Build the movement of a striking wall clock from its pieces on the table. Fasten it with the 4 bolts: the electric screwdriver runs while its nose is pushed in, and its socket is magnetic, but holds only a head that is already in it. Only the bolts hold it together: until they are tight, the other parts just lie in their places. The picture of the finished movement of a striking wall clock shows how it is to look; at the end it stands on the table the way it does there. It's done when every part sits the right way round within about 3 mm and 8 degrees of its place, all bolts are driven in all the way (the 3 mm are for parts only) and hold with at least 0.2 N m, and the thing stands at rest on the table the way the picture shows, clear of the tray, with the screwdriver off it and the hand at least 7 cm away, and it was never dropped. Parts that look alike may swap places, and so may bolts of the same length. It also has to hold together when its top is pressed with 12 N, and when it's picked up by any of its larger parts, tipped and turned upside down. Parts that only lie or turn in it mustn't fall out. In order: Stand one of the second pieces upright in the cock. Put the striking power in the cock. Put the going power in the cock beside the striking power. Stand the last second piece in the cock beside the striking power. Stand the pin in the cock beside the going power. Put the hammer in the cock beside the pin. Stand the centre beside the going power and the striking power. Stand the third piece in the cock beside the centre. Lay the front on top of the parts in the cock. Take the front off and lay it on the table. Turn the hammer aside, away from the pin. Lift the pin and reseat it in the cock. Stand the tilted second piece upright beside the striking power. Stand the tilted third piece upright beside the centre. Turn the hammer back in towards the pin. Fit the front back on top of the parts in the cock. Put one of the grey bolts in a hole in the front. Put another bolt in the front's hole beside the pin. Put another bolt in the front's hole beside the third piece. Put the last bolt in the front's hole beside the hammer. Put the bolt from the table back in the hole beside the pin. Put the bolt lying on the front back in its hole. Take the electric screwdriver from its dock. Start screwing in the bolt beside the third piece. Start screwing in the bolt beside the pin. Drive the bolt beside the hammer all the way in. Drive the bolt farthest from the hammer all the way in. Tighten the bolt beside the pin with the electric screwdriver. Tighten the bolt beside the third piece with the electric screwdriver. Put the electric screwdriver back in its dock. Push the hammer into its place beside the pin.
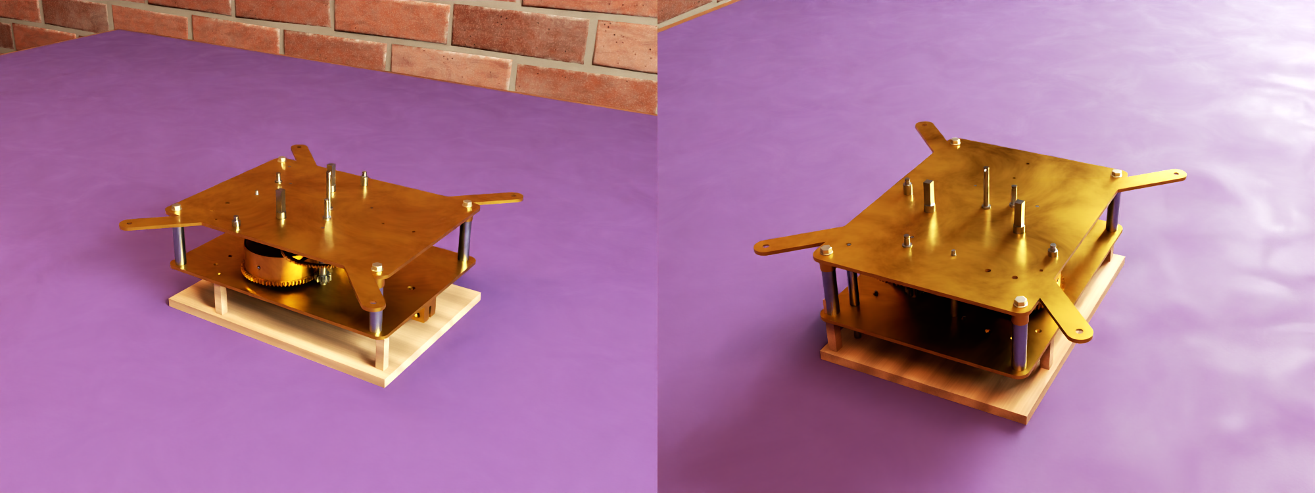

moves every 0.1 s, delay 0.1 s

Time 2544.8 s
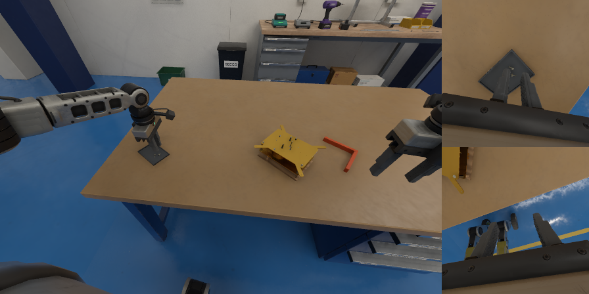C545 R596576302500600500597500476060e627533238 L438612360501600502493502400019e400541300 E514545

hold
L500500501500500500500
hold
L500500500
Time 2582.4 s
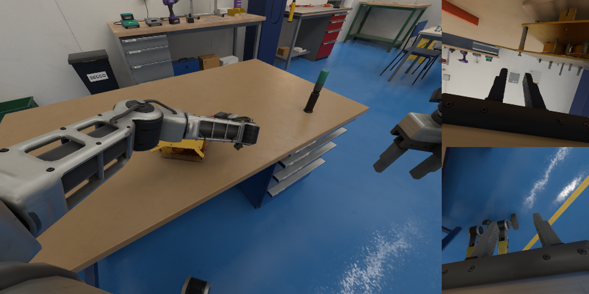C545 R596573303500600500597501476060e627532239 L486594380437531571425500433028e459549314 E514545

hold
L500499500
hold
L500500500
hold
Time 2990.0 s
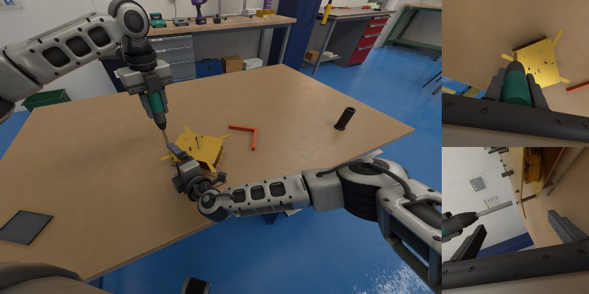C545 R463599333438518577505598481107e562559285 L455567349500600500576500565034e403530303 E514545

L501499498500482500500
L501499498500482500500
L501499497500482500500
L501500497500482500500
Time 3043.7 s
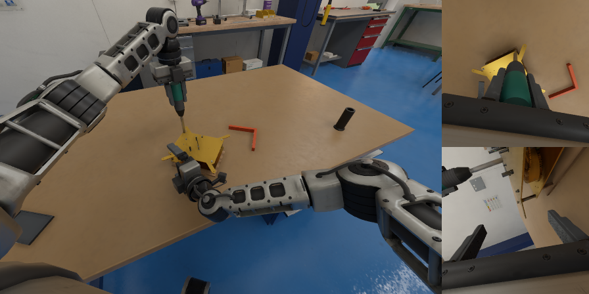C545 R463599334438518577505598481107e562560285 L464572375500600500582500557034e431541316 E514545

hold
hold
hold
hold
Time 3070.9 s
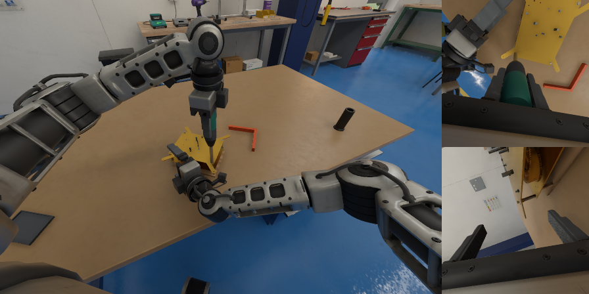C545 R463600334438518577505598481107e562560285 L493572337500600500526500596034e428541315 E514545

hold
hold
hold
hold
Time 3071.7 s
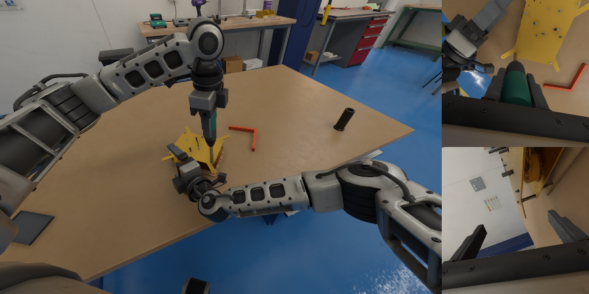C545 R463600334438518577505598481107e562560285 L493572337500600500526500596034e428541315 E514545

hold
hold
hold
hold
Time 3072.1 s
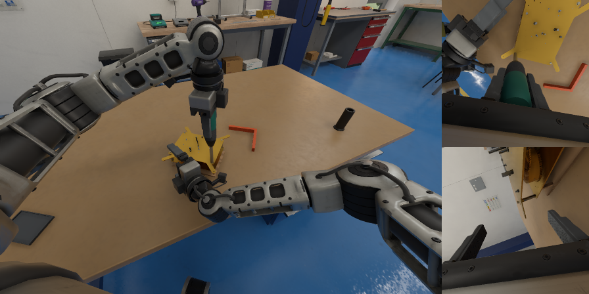C545 R463600334438518577505598481107e562560285 L493572337500600500526500596034e428541315 E514545

hold
hold
hold
hold
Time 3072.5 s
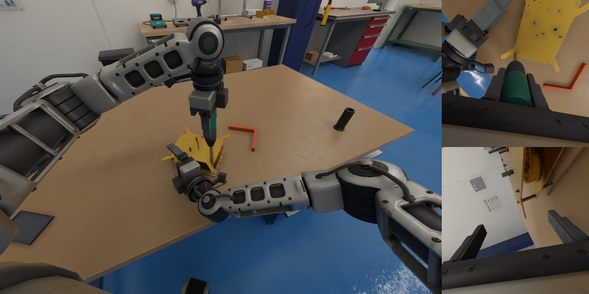C545 R463600334438518577505598481107e562560285 L493572337500600500526500596034e428541315 E514545

hold
hold
L500505500
L500502501e498497500
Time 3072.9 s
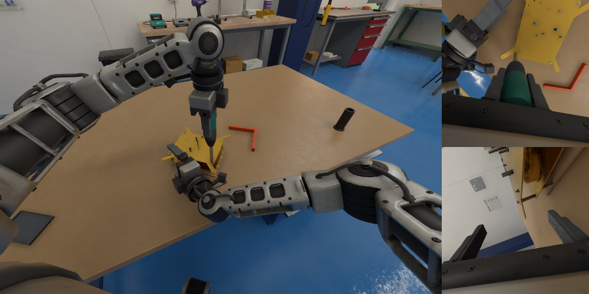C545 R463600334438518577505598481107e562560285 L493572337500600500526500596034e428541315 E514545

L500499500
L500496500e497491501
L500493499
L500488500e499487501
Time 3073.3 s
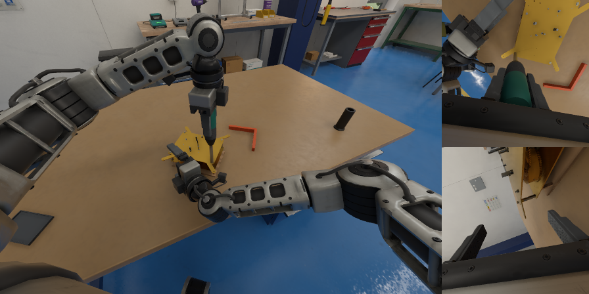C545 R463599333438518577505598481107e562560285 L493571337500600500526500596034e428538315 E514545

L495484502500502500500e495482500
L485487505500503500500e486482497
L471491509500505500500e475482492
L458492512501508500500e464479486
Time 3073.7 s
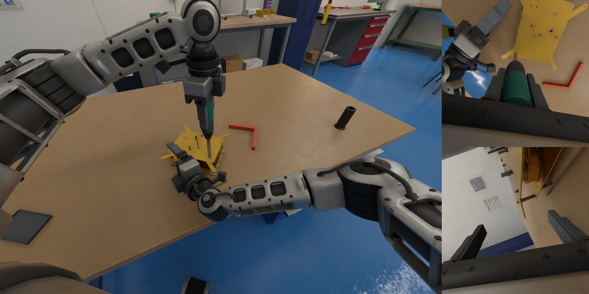C545 R463598333438518577505598481107e563559285 L490565338500600499529501596034e425531314 E514545

L450495514500509500500
L448497516500510500500
L450497516500510500500
L452496515500509500500
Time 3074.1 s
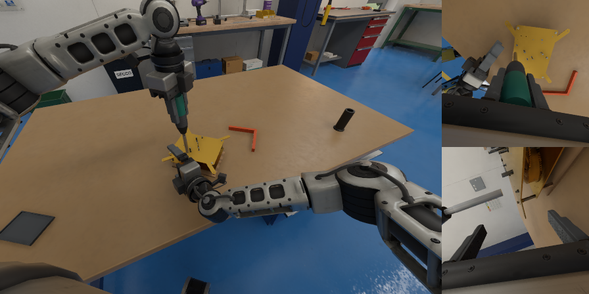C545 R463600333438518577505598481107e562561284 L470565344500600500541500591034e410528308 E514545

L463500512500507500500
L479510507500504500500e489501492
L492512503500502501500
L498506500
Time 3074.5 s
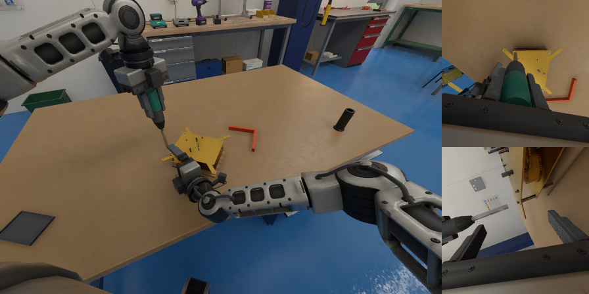C545 R463600334439518577505598481107e562561284 L454567349501600499550500586034e402529302 E514545

hold
hold
hold
hold
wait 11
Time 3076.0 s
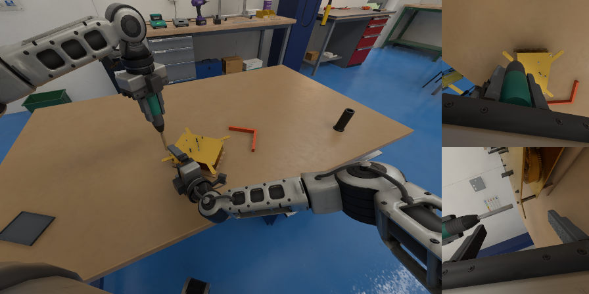C545 R463601333438518577505598481107e562561284 L453569349500600499551500586034e401530302 E514545

hold
hold
hold
hold
hold
hold
L500499500
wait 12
L501500500
L504502498
L506505496501500499500
L505505497
L502504500
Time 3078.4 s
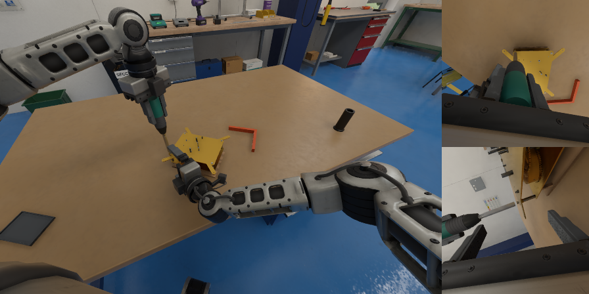C545 R463601333438518577505598481107e562561284 L455570348501600500551499586034e401530302 E514545

L502504501
L501503500
L501503500
L500503500
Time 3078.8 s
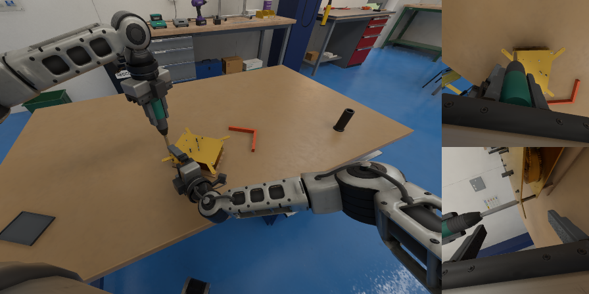C545 R463601334438518577505598481107e562561284 L456571348501600501551499586034e401531302 E514545

hold
hold
hold
hold
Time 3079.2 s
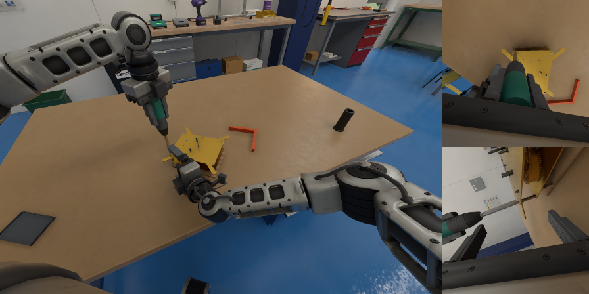C545 R463601334438518577505598481107e562561284 L456572348501600501551499586034e401531302 E514545

L500501499
L500500498
L500501498
L500503499
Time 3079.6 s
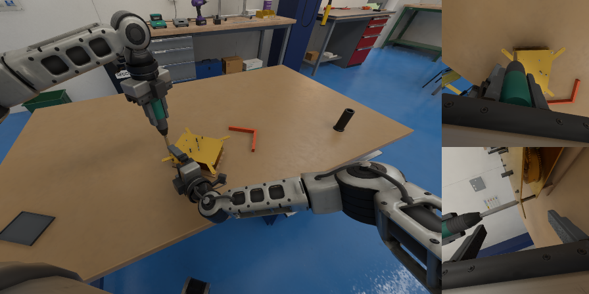C545 R463601333438518577505598481107e562561284 L456571348501600501551499586034e401531302 E514545

hold
hold
hold
hold
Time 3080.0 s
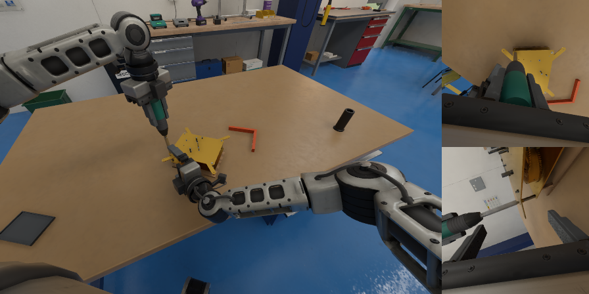C545 R463601334438518577505598481107e562561284 L456572348501600501551499586034e401531302 E514545

hold
hold
L499501500
L499500500
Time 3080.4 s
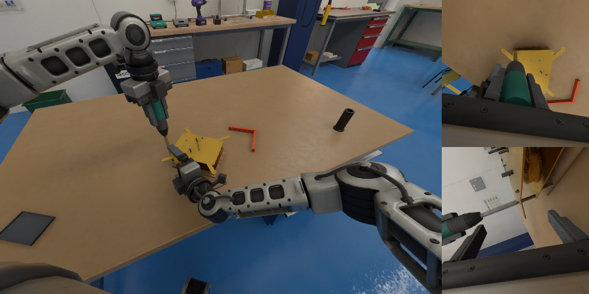C545 R463601334438518577505598481107e562561284 L456572348501600501551499586034e401531302 E514545

hold
L499502499
L499503499
hold
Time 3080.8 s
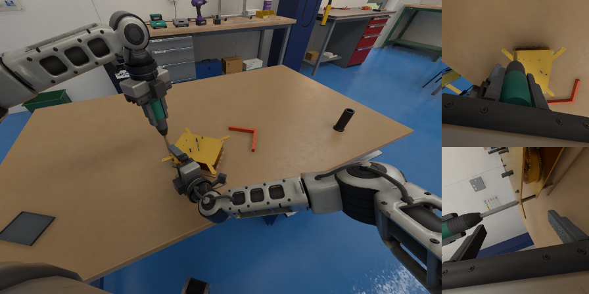C545 R463601334438518577505598481107e562561284 L455572348501600501551499586034e401531302 E514545

hold
hold
hold
hold
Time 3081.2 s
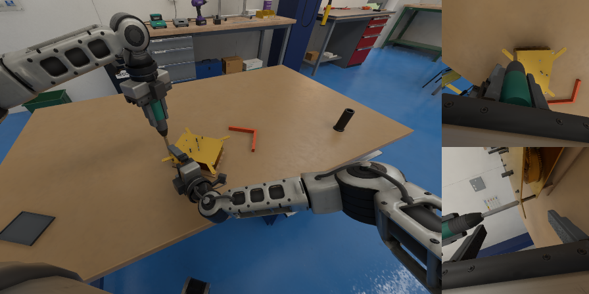C545 R463601334438518577505598481107e562561284 L455572348501600501551499586034e401531301 E514545

L500502500
L500505500
L500507500
L500507500
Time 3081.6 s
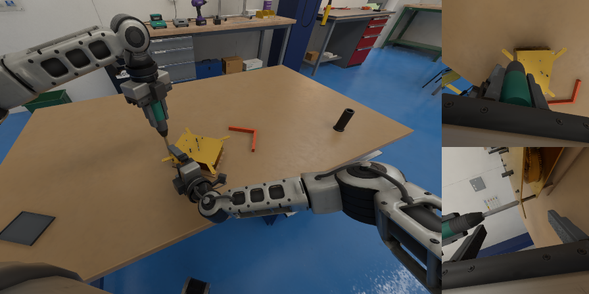C545 R463601334438518577505598481107e562561284 L455573348501600501551499586034e401532302 E514545

L500507500
hold
hold
L499507500
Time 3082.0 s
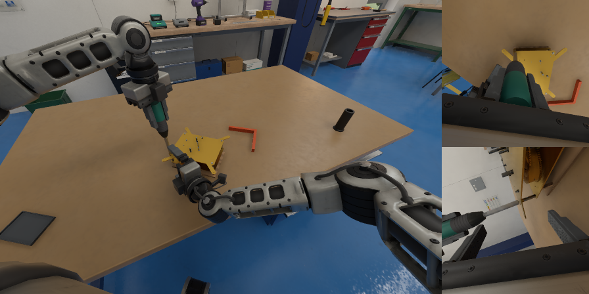C545 R463601334438518577505598481107e562561285 L455573348501600501551499586034e401532302 E514545

hold
L500508500
hold
hold
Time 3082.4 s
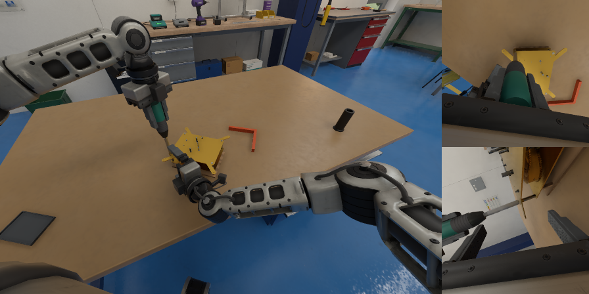C545 R463601334438518577505598481107e562561285 L455573348501600501551499586034e401532302 E514545

hold
L499508500
hold
hold
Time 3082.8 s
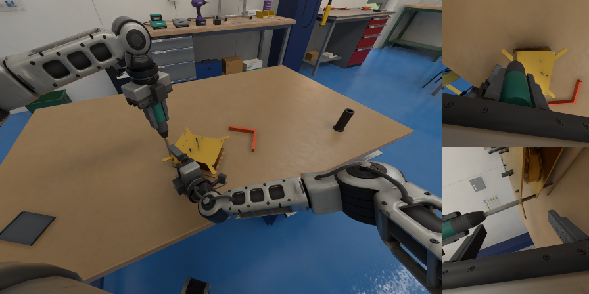C545 R463601334438518577505598481107e562561285 L455573348501600501551499586034e401532302 E514545

L500508501
hold
hold
L499508500
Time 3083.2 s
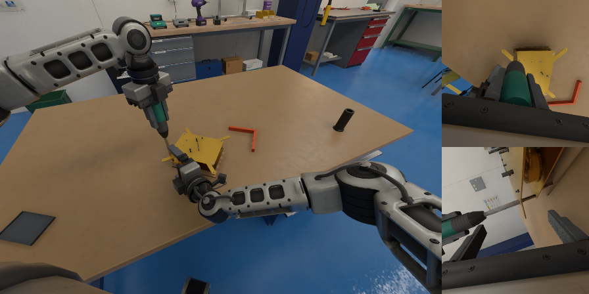C545 R463601334438518577505598481107e562561285 L455573348501600500551499586034e401532302 E514545

hold
hold
hold
hold
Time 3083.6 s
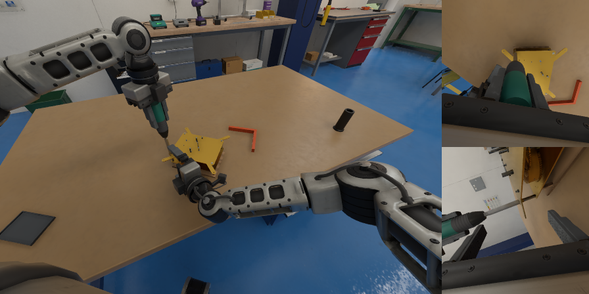C545 R463601334438518577505598481107e562561285 L455573348501600501551499586034e401532302 E514545

hold
L500509500
hold
hold
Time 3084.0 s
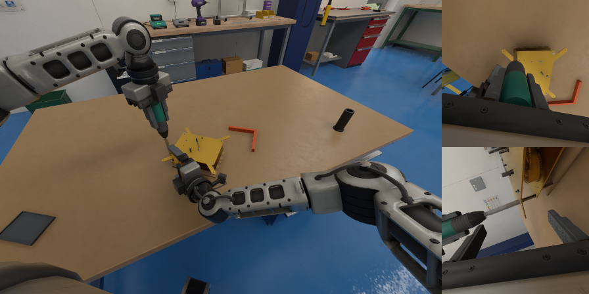C545 R463601334438518577505598481107e562561285 L455573348501600501551499586034e401532302 E514545

L499508500
hold
hold
hold
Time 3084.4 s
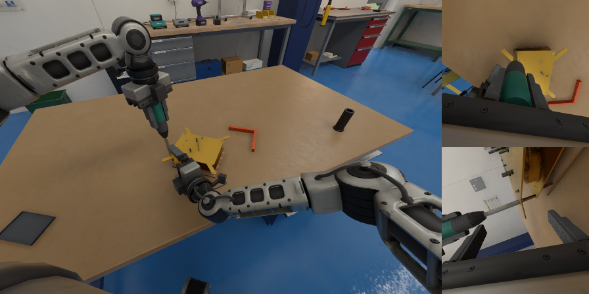C545 R463601334438518577505598481107e562561285 L455573348501600501551499586034e401532302 E514545

hold
hold
hold
Le513550503
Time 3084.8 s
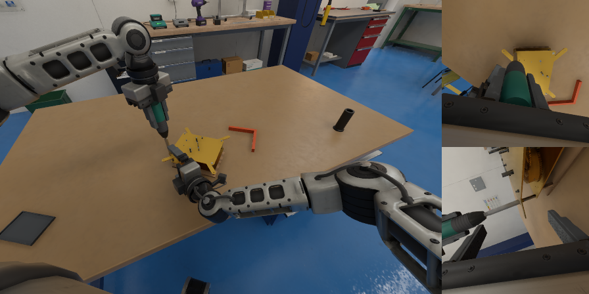C545 R463601334438518577505598481107e562561285 L455573348501600501551499586034e401532302 E514545

hold
hold
hold
hold
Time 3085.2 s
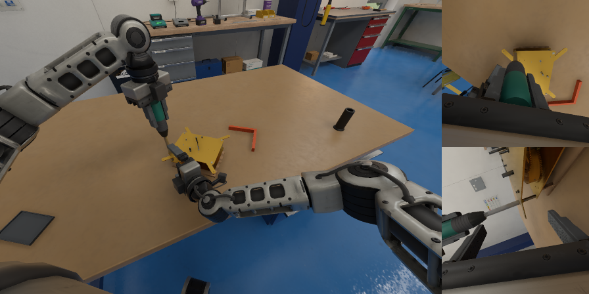C545 R463600334438518577505598481107e562561285 L455573348501600501551499586034e404543303 E514545

hold
hold
hold
hold
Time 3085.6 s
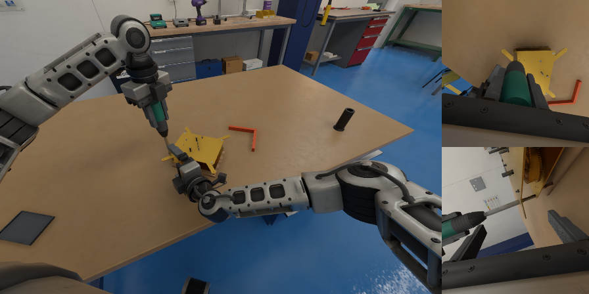C545 R463600334438518577505598481107e562561285 L455573348501600501551499586034e404543303 E514545

hold
hold
hold
hold
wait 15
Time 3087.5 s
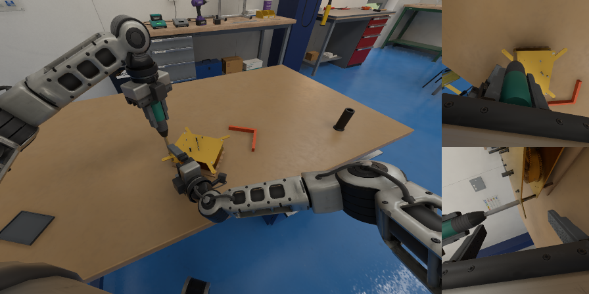C545 R463600334438518577505598481107e562561285 L455573348501600501551499586034e404543303 E514545

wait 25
L500507500
L500503500e499497499
L500500500
L500497500e498493500
L500495500
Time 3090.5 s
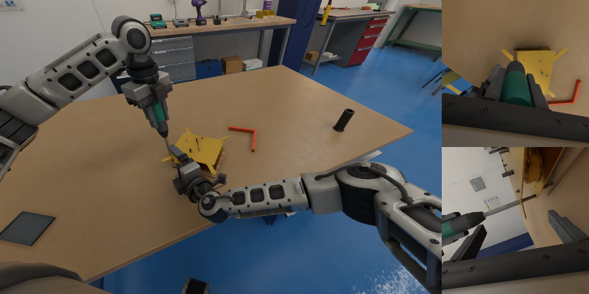C545 R463601334438518577505598481107e562561284 L455573348501600501551499586034e404543303 E514545

L500491500e499491501
L503485500e502486503
L508482503500501500500e506484507
L518482509500502500500e514481512
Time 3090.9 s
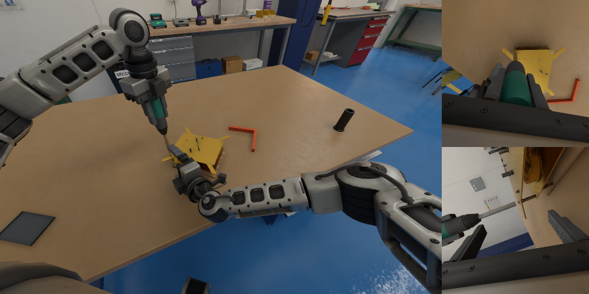C545 R463601334439518577505598481107e562561284 L456570348501600500551499586034e404539303 E514545

L529482515500503500500e525476517
L540482519500505500500e534470519
Re500502501 L545487519500506501500e540470519
L548494520500505500500
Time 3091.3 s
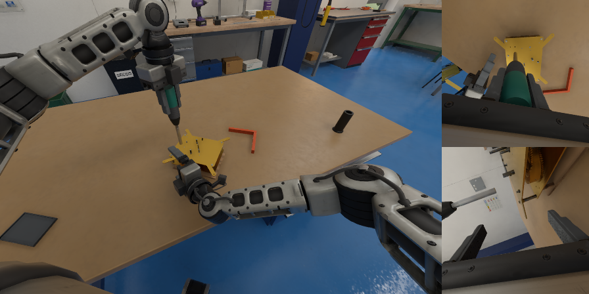C545 R463604334438518577505598481107e561563283 L468565353501600499555500583034e414532310 E514545

L549501520501505500500
L548507519501506500500
L545512518500505500500
L536515515500504500500
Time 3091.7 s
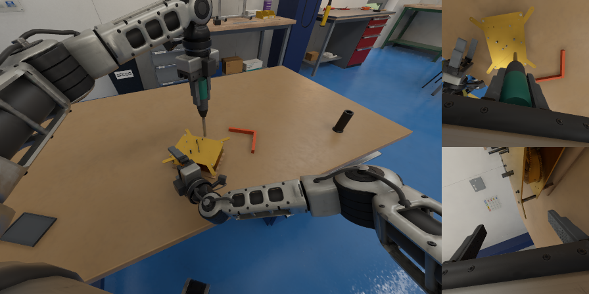C545 R463603334438518577505598481107e562563284 L488564362500600499562501579034e435526317 E514545

L520518508
L507517502e505505500
hold
L499501500
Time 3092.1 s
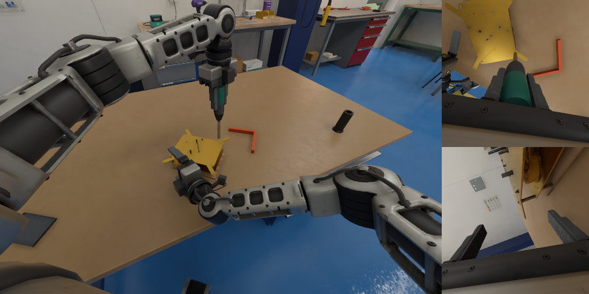C545 R463603333438518577505598481107e562562284 L499571366499600499565501576034e447527318 E514545

hold
hold
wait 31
L501499499
L504500496500501500500
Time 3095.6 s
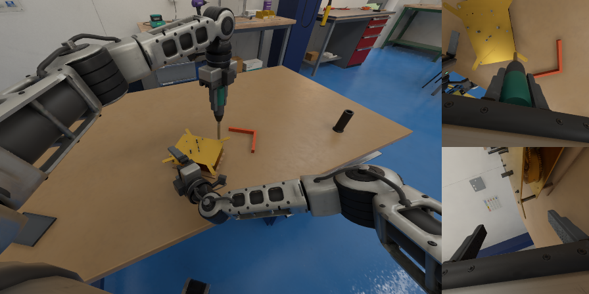C545 R463602333438518577505598481107e562562284 L499571366500600499565501576034e447527318 E514545

L507501493
L506501494501500499500
L503501497
L500502499500500500500
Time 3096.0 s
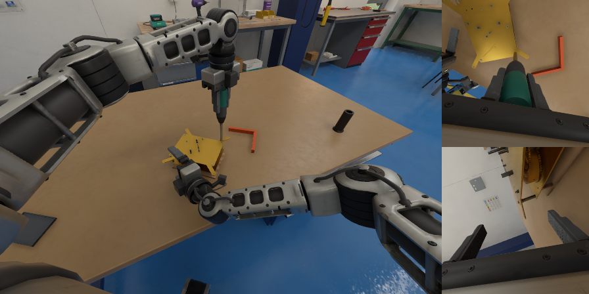C545 R463602333438518577505598481107e562562284 L501572364500600500565500576034e446528318 E514545

L499502499
L499501499
hold
hold
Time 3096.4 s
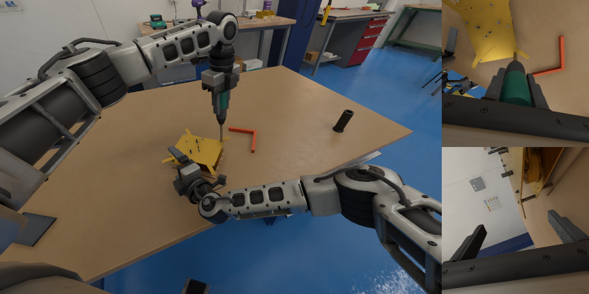C545 R463602333438518577505598481107e562562284 L501573364500600500565500576034e446528318 E514545

hold
hold
hold
L500498500
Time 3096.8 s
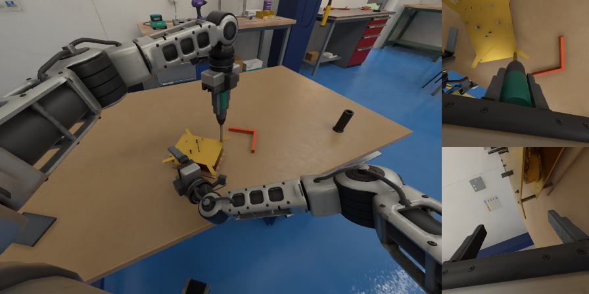C545 R463602333438518577505598481107e562562284 L501573364500600500565500576034e446528318 E514545

L501497500
L501498501
L501500501
hold
L500500500
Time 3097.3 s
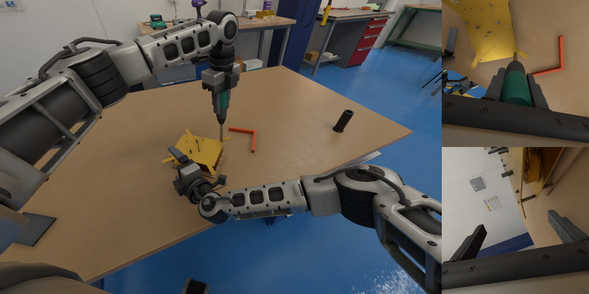C545 R463602333438518577505598481107e562562284 L501573364500600500565500576034e446528318 E514545

hold
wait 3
L500501500
L500504500
L500507500
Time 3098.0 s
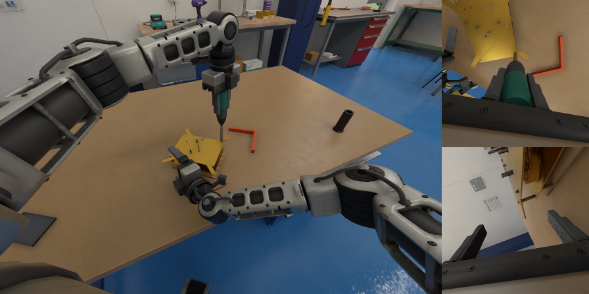C545 R463602333438518577505598481107e562562284 L501573364500600500565500576034e446528318 E514545

L500509500
hold
L500506500
L500506500
